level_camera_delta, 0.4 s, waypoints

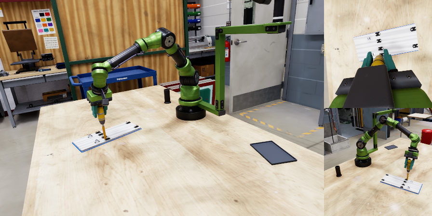R -311 331 940, -26 90 35, 79 -1 61, 34. Camera 473, -3 33 94, 100 8 0

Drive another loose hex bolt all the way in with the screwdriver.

R501500496500500500466
